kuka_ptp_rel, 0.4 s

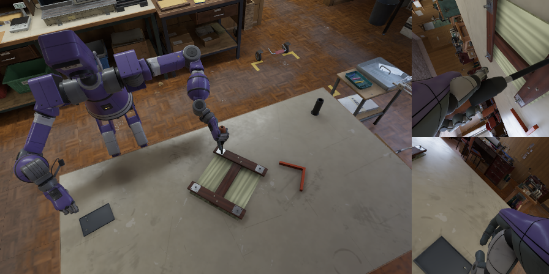R joints 71 40 -23 109 50 -90 14, 557 -211 173, -1 -1 -100, 94 34 -1, 4, tips 18 33 106, 18 61 108, 6 44 74, -10 40 66. L joints 96 96 -88 115 -4 -39 19, 506 544 183, 46 82 -34, -85 52 9, 0, tips 65 -96 79, 21 -30 71, 5 -26 64, -11 -25 57. Torso joints 378. Base. Camera 1136 202 1119, -58 19 -79, 37 93 -5

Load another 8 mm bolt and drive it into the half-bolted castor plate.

R: PTP_REL {A1 -0.34, A2 0.22, A3 0.14, A4 -0.21, A5 0.36, A6 0.49, A7 -0.74}
R: GRIP(4.2)
L: PTP_REL {A1 0.08, A2 0.26, A3 0.50, A4 0.29, A5 0.90, A6 -0.01, A7 -0.84}
